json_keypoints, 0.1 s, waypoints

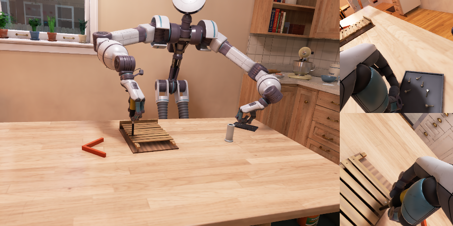R 830 -489 145, -9 -9 -99, 94 33 -12, 20, tips 22 39 153, 34 78 154, 9 80 154. L 685 223 31, -18 -2 -98, 18 98 -5, 0, tips 24 -50 133, 28 -64 135, 9 -54 88. Base. Camera 2050 -702 539, -91 30 -29, 29 96 8
{"right": {"points": [840.5, -478.0, 263.6, 810.8, -495.9, 147.0, 848.4, -482.8, 142.3], "thumb": [22.0, 38.7, 152.9], "index": [33.7, 77.9, 154.4], "middle": [9.1, 80.4, 153.8]}, "left": {"points": [707.0, 225.5, 149.3, 687.3, 232.7, 30.7, 683.7, 213.1, 31.8], "thumb": [23.8, -49.6, 133.1], "index": [28.0, -63.9, 134.8], "middle": [8.7, -54.4, 88.1]}, "base": [0.0, 0.0, 0.000]}

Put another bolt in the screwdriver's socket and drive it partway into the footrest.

{"right": {"points": [838.8, -477.5, 263.6, 815.6, -493.0, 146.2, 840.1, -484.6, 143.1], "thumb": [22.1, 62.4, 144.6], "index": [31.9, 68.8, 151.8], "middle": [8.1, 67.1, 148.6]}, "left": {"points": [707.3, 225.8, 149.6, 687.0, 233.8, 31.2, 683.2, 213.3, 32.3], "thumb": [24.0, -52.4, 132.3], "index": [28.0, -62.9, 134.9], "middle": [8.6, -54.7, 88.0]}, "base": [0.7, -0.6, 0.000]}
